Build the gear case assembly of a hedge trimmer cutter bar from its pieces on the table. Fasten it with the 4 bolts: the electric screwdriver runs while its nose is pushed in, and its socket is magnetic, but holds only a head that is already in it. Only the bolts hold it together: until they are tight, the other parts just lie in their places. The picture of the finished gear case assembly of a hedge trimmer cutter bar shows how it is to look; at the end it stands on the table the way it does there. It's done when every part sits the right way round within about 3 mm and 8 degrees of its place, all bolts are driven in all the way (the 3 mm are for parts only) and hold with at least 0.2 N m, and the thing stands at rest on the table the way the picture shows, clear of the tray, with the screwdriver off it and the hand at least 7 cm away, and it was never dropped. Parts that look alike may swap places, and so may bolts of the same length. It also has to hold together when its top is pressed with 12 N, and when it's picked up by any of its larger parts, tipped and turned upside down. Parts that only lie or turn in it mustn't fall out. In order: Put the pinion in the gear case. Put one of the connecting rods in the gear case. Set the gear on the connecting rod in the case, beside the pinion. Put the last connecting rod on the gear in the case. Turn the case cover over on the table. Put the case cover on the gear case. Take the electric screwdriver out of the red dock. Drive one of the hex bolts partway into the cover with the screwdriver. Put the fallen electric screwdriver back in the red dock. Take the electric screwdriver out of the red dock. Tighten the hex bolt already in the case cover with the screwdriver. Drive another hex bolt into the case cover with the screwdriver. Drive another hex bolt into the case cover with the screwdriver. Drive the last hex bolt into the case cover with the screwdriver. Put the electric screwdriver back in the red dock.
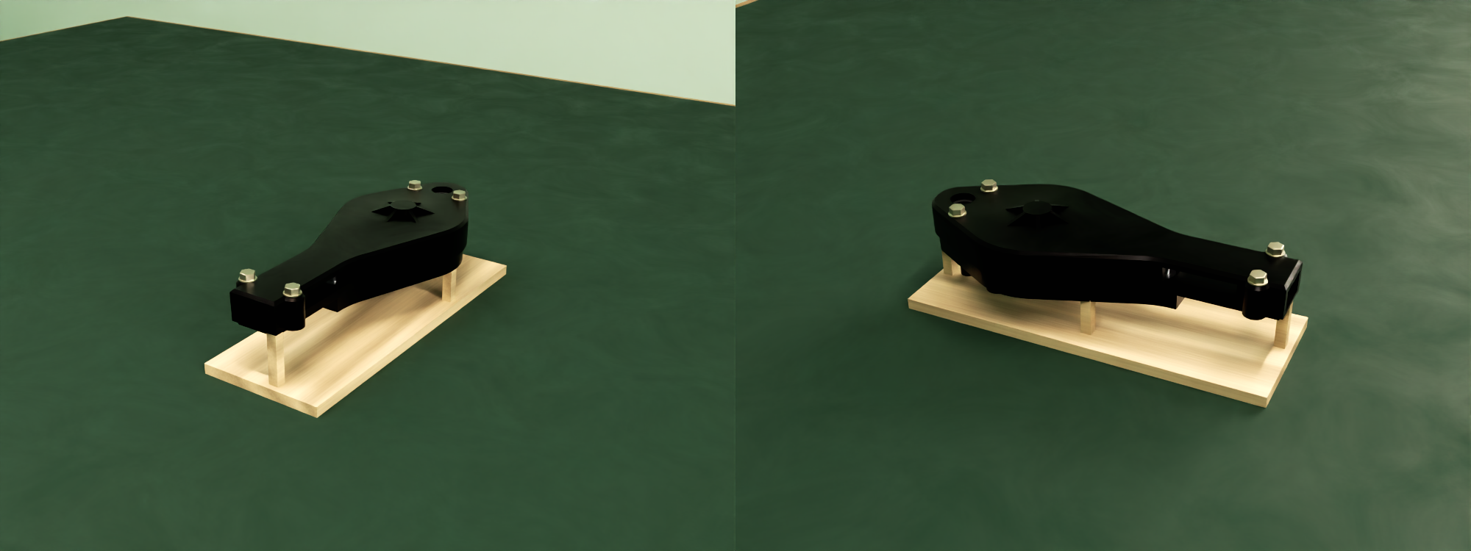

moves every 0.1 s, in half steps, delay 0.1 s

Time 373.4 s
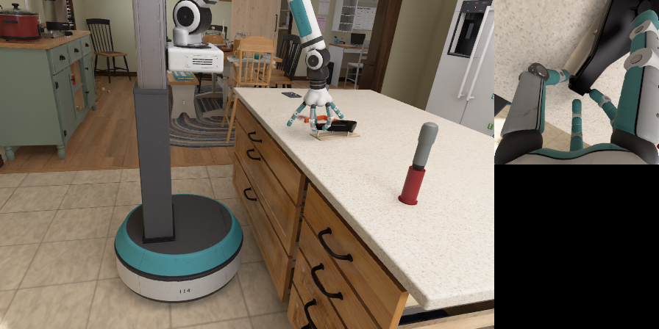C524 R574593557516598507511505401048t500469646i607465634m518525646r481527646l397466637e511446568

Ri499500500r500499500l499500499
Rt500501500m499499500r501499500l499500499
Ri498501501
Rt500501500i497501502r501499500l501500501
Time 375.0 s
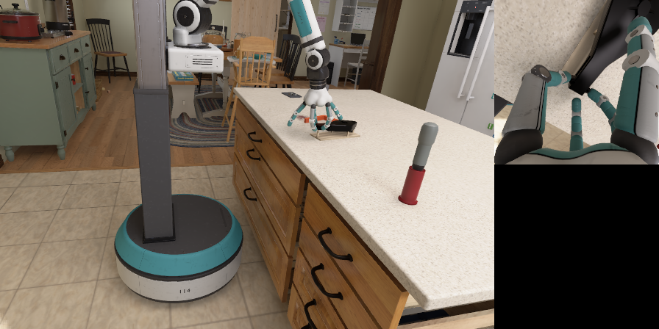C524 R574593557516598507511505401039t500472645i602467638m516522646r483523645l398467638e511446568

Rm500499500
hold
Rt500501500
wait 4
Rt500502500i501500499m499498500r501498500
Rt500507497i499500501m496495498r504495498l502500501
Rt500511495i496501502m494491496r506492496l504501503
Rt500509496i494502504r505494497l506502504
Rt500504499i496502503m498495498r502497499
Rt500498501i503499498m502499500r498502501l498500499
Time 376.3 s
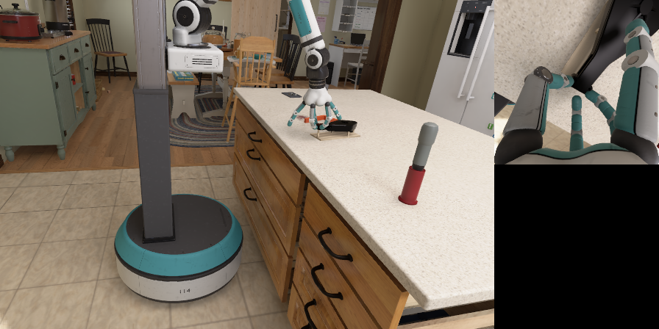C524 R573593556516598507511505401025t500480642i598468641m511518643r489516642l402468640e511446568

Rt500491503i511496492m506505502r494507503l489496492
Rt500488504i511496492m507508503r493510504l485495489
Rt500489504i511496491m507508503
Rt500492503i507498493m506506503l493498494
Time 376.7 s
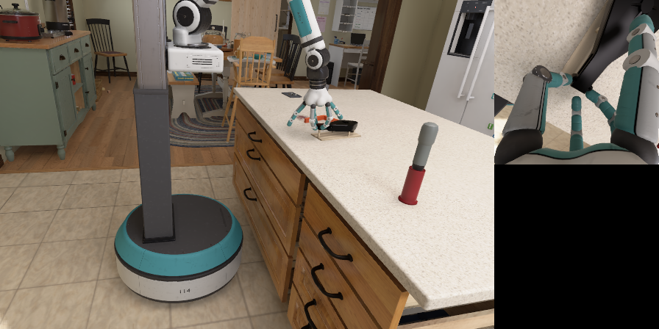C524 R574593557516598507511505401041t500471645i607465634m516523645r483523646l392465633e511446568

R498494500t500497501m503503501r498503501
R498478500t500497500i504499496m503503500r497504500
R498466500t500500499i504499496m500500499r498502500
R498464500t500496500i504499496m502503500r497504500
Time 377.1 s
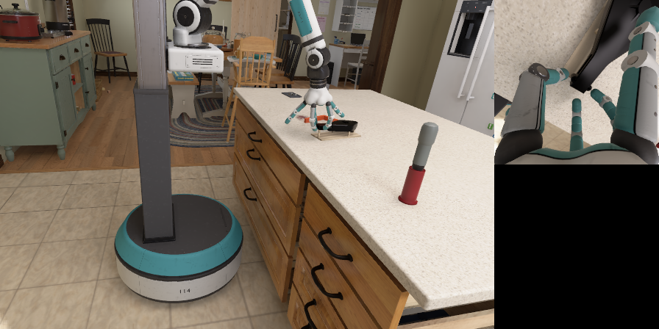C524 R574591557516598507511505401053t500466647i609465633m520528647r480527647l388464630e509443569

R498470500
R498484500t500497500
R500494500
hold
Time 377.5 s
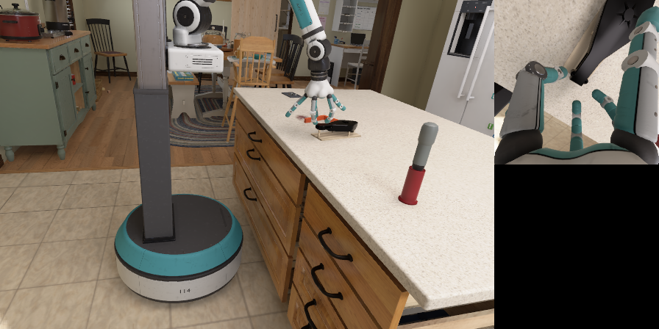C524 R574586557516598507511505401059t500462647i609465633m522530647r478530647l388464629e507441570

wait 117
Ri502499498
Rt500496501i501500499m502503501r498503501l501500501
Rt500483504i494502504m510514504r490514504l508503507
Rt500466504i485505510m521529504r479529504l518506513
Rt500458500i481506511m527537499r473537499l524508515
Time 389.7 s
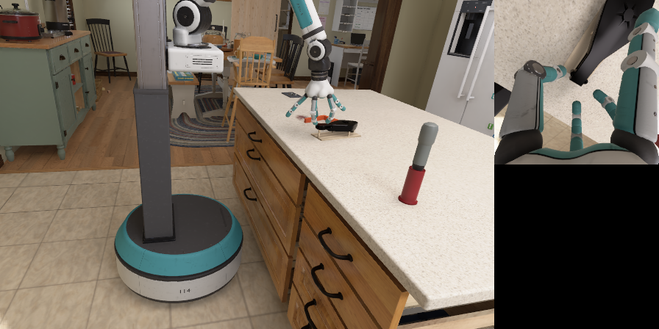C524 R574586557516598507511505401077t500453649i604466637m527537649r473537649l391465632e507441570

Rt500464497i484505508m522531496r478530496l520506512
Rt500479495i492502502r487518495
Rt500490497
hold
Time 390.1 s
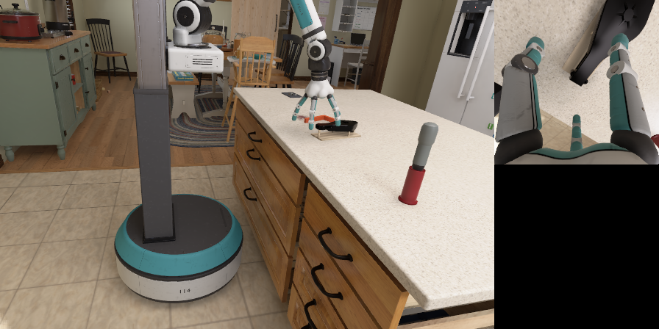C524 R574586557516598507511505401158t500412647i583473649m552571647r448571647l413471646e507441570

Rt500499500
hold
Rt500503500i499501500m500499500r501499500l502501500
R500492494t500506500i495502500m498496500r503496500l505502500
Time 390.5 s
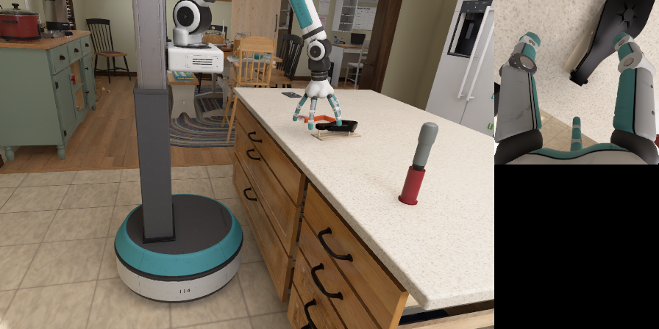C524 R574586557516598507511505401158t500411647i585472646m552573647r447572647l414472647e507441570

R505484488500498502500t500509500i492503500m495493500r505494500l508503500
R511476479t500510500i490503500m494492500r506492500l509503500
R513470473498496504500t500509500i490503500m494492500r506492500l510503500
R514466471496496504500t500507500i490503500m494492500r506491500l510503500
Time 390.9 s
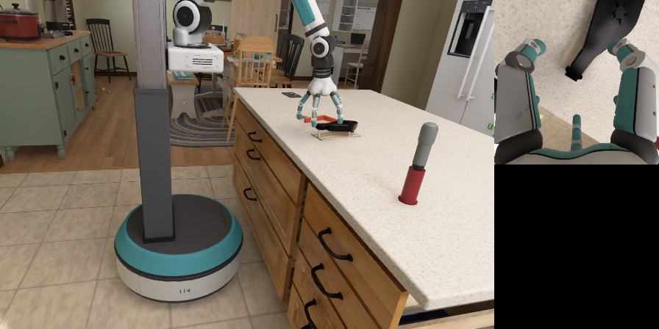C524 R576581553514599507513505401141t500422647i574476647m546564647r454564647l425476647e506441569

R514464471t500506500i490503500m494492500r506491500l509503500
R514464469498498502500t500505500i489504500m494492500r506491500l509503500
R512466469498496504500t500506500i489504500m494492500r506491500l510503500
R512466471498496504500t500506500i489504500m494492500r506491500l509503500
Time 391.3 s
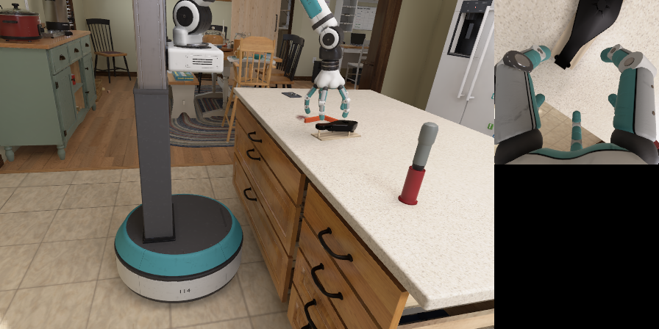C524 R579574546512599506515504401120t500429647i562480647m539554647r461553647l436479647e504440567

R514466471498496504500t500507500i489503500m494492500r507491500l510503500
R516466471496498504500t500508500i489503500m494491500r507491500l510503500
R517468473496498504500t500509500i489504500m494491500r507491500l510503500
R517468473498496502500t500509500i489504500m493491500r507491500l511504500
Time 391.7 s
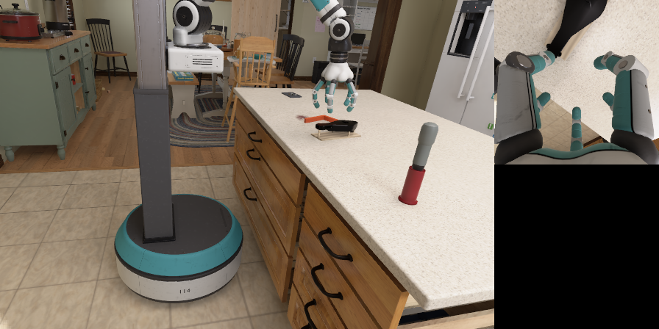C524 R583567540508600504517502401097t500439647i549484647m533544647r469543647l447483647e504440566

R514466471498496502500t500508500i490504500m493491500r507490500l511504500
R514466471498498504500t500509500i495501500m493491500r503495500l511504500
R514468471498498504500t500510500i496501500m497495500r503495500l505502500
R516468471498496504500t500511500m497496500l504501500
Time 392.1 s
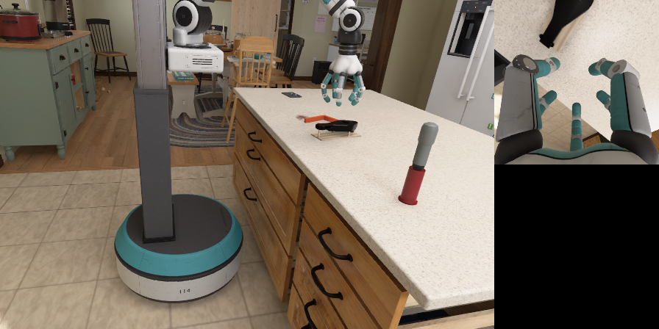C524 R587560533506600503519502402075t500449647i541487647m525535647r474535647l459487647e505441564

R517466473498496504500t500503499i496501499m497496499r503496499l505502499
R515464473498498504500t500512497i482506494m488484494r512485494l519506494
R515464473498498504500t500522492i469510486m481474486r519474486l531510486
R515464473498496502500t500523492i471510486m482476486r518476486l529509486
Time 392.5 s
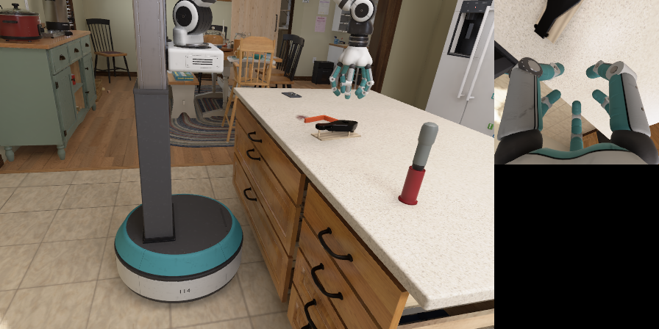C524 R591553527502600502521501402044t500464644i526492642m516521642r484522642l474492643e506443562

R515466473498496502500t500495502i513496504m509512504r492511504l487495504
R513470477498498504500t500486506i524492510
R511478483
R505488490
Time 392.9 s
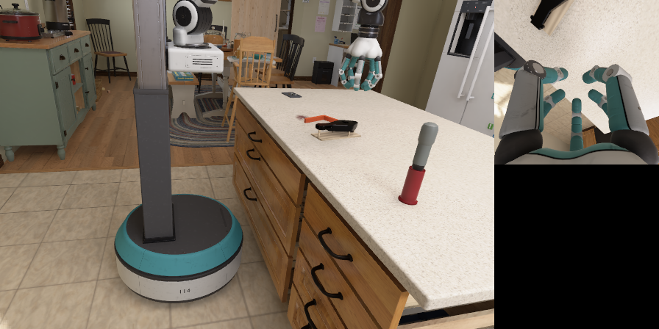C524 R594547522500600501523501403059t500460646i535489646m522530646r479529646l465488646e508445561

Rm502503501r497504501
hold
Rl499500500
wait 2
B500495500
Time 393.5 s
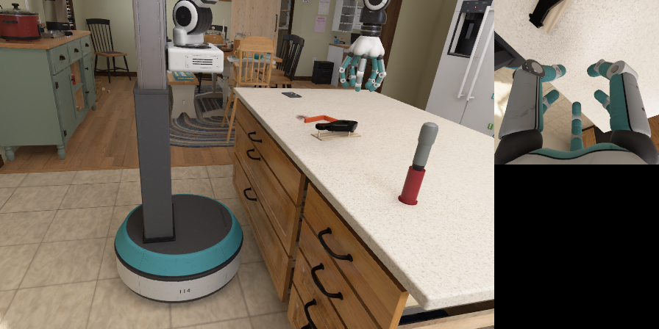C524 R594547521500600501523501403066t500459647i539487646m524533647r476533646l461487646e508446560

B500486500
B500475500
R500500494500500500500 B500464500
B500455500
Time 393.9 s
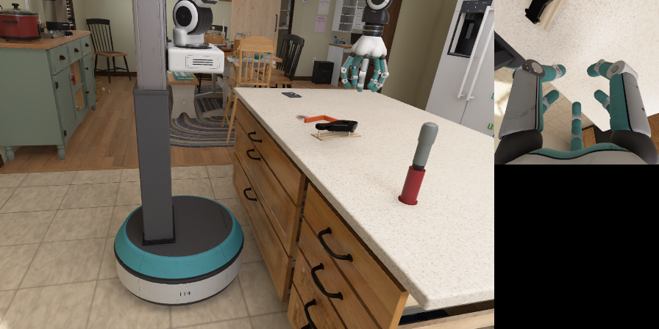C524 R596546515500600500523500403066t500459647i539487646m524533647r476533646l461487646e510446551

B500448501
B500442501
R498498500 B500438500
B500435500
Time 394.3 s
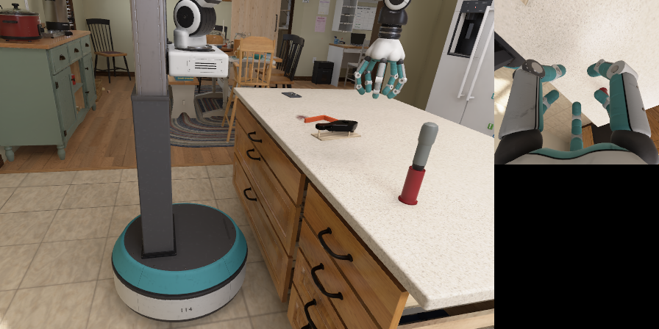C524 R601546492500600500523500403066t500459647i539487646m524533647r476533646l461487646e516445527

B500435500
B500437500
B501440500
B501445501
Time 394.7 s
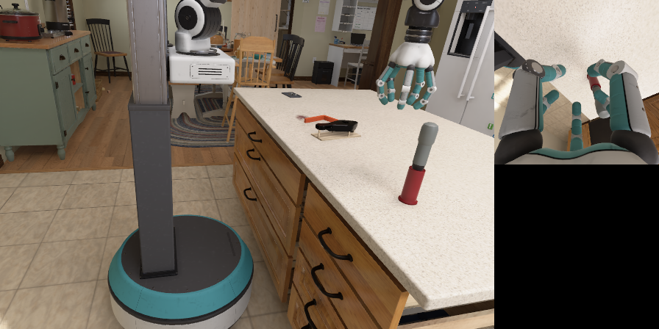C524 R608547464500600501523500403066t500459647i539487646m524533647r476533646l461487646e522445500

B500452501
B500461500
B500471500
B500481500
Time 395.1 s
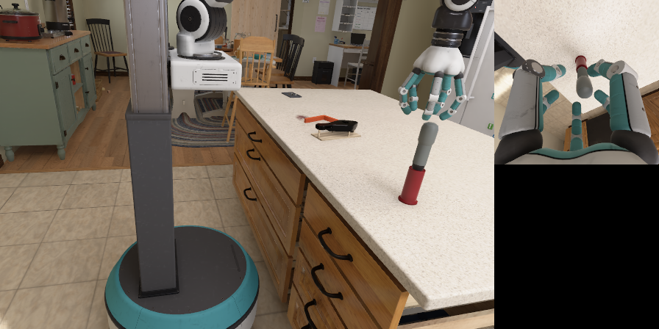C524 R613546445500600501523501403066t500459647i539487646m524533647r476533646l461487646e526445483

hold
hold
hold
hold
